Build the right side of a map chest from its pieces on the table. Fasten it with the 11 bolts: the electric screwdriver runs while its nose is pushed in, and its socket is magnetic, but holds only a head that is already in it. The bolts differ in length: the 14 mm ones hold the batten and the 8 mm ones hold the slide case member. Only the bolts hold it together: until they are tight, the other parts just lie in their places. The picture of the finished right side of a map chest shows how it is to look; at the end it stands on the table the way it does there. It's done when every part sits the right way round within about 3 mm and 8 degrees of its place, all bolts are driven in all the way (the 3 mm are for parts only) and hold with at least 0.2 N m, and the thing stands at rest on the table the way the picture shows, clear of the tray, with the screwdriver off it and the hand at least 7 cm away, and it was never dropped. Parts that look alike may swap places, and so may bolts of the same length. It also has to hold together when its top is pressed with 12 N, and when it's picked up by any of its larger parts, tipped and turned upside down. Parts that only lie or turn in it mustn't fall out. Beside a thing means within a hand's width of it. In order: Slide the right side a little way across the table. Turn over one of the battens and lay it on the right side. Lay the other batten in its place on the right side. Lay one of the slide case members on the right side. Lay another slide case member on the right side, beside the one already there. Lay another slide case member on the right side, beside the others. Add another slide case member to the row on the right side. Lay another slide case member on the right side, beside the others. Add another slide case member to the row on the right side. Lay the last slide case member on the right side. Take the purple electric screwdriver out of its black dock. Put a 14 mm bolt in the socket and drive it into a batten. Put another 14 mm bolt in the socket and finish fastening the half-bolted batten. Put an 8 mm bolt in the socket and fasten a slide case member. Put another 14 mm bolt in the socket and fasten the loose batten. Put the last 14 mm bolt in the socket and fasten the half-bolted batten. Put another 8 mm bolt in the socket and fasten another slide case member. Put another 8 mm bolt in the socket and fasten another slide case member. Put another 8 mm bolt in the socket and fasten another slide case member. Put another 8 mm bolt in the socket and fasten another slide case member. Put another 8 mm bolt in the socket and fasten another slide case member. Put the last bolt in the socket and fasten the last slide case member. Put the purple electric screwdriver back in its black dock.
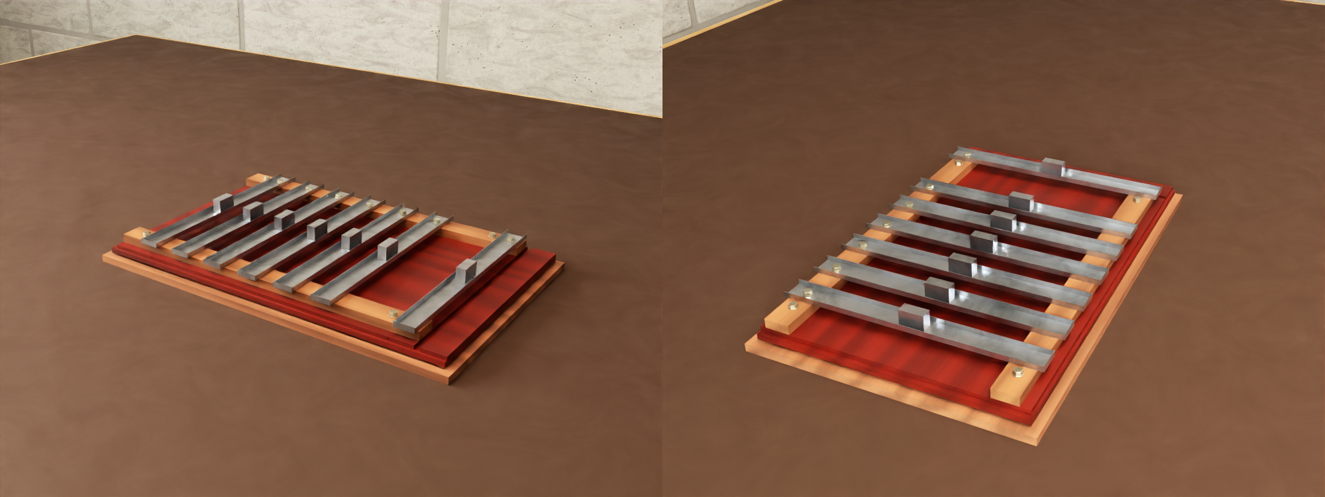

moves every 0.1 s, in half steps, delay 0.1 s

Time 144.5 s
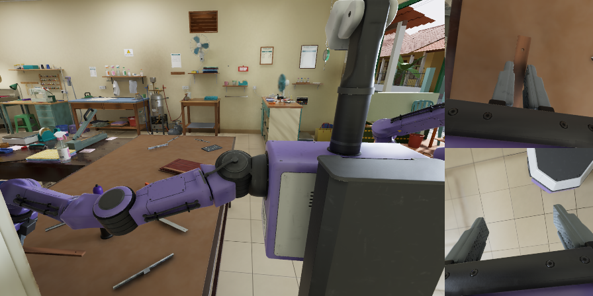C519 R657604437496591458400500509094e682517387 L335628384459591503509501600018e438577360

L499500502
L501498516500506500500
L507496543500520500500
L517492583500536500500
L529488625500554500500
L542484660500572500500
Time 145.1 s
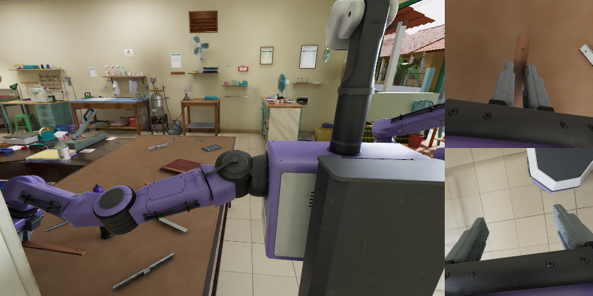C519 R657604437496591458400500509094e682517387 L336627392460591508521501598018e437577361

L562482687501588498500
L584482704501600498500
L607480716501612498500
L633480719501622498500
L657480714501630498500
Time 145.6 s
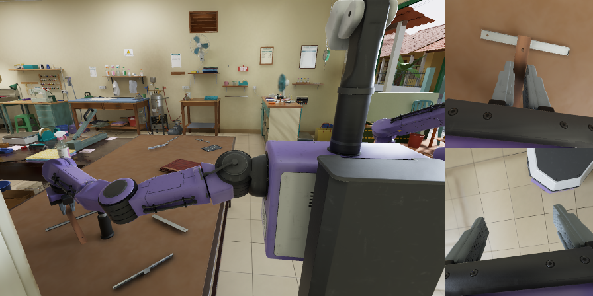C519 R657604437496591458400500509094e682517387 L351624433474591531578501563018e436576369

L678482700501636498500
L695484680501638498500
L705488653501640498500
L711492625501640498500
L712496595500638497500
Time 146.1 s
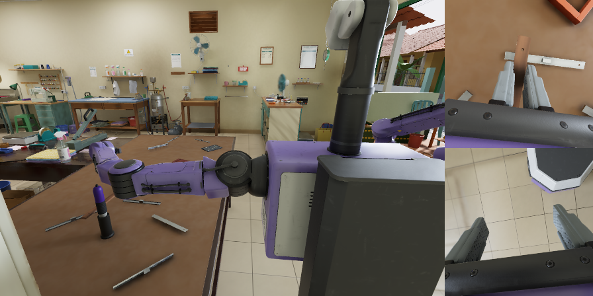C519 R657604437496591458400500509094e682517387 L389621473511592539595501469018e434568384

L709502568500636497500
L703506540500632497500
L694510516500628497500
L680510494500622497500e522458554
L662510477500616497500
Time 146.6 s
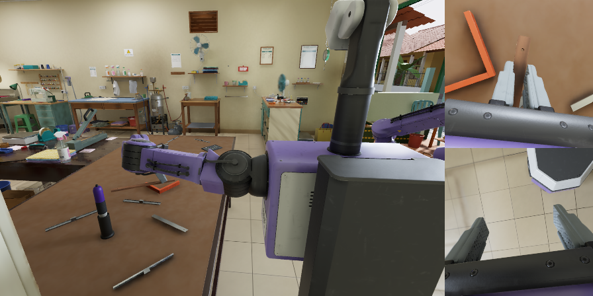C519 R657604437496591458400500509094e682517387 L431622485539591512529501404018e437557399

L641508463500604497500e521452538
L614508458498590499500
L586506460498570499500e516458522
L557504468498550499500
L533502480498530499500
